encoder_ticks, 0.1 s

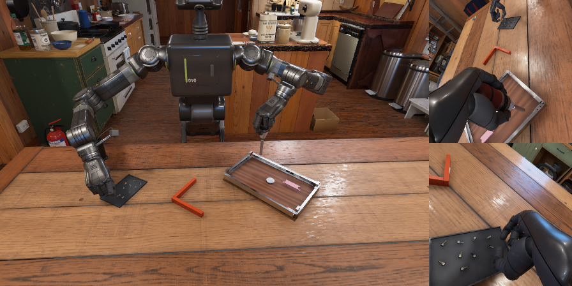R joints 39 57 -38 89 78 -55 -2, 524 -319 30, -8 21 -97, 94 35 0, 5, tips 17 33 107, 18 61 108, 6 43 74, -10 40 66, -21 39 60. L joints 38 70 -24 128 92 -74 -14, 362 236 176, -2 1 -100, -48 88 1, 26, tips 14 -25 124, 23 -66 125, 5 -66 125, -10 -43 56, -22 -42 51. Torso joints 249. Base. Camera 1194 1 658, -84 5 -54, 5 100 0
2495,2696,1617,3061,2932,1428,2023,5,17,33,107,18,61,108,6,43,74,-10,40,66,-21,39,60,2481,2839,1780,3503,3099,1202,1889,26,14,-25,124,23,-66,125,5,-66,125,-10,-43,56,-22,-42,51,249,0,0,2048

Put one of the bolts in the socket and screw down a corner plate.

2469,2691,1610,3078,2878,1462,2092,4,17,33,107,18,61,108,6,43,74,-10,40,66,-21,39,60,2482,2839,1780,3503,3100,1200,1890,11,18,-55,113,21,-51,120,5,-52,118,-10,-44,56,-21,-42,51,250,0,0,2048
